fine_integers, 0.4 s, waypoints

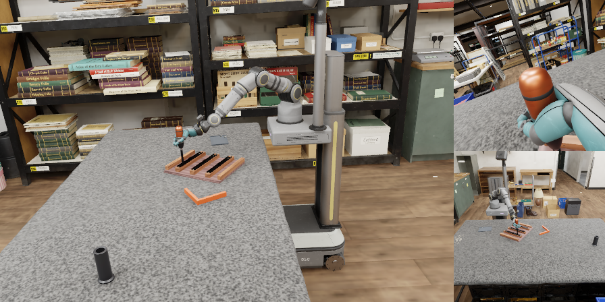R 643 375 145, 47 76 -45, 85 -53 -2, 0, tips 13 34 102, 17 40 104, 3 35 101. Base. Camera 360 2041 743, 3 -93 -36, -100 -1 -6
64276,37537,14530,-20245,-11036,-12365,0,1347,3351,10189,1746,3957,10387,345,3511,10100,0,0,0

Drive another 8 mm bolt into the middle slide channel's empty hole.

64207,37571,14120,-20231,-11057,-12396,0,1721,5176,9395,1535,2127,9324,372,3401,10029,-70,44,0
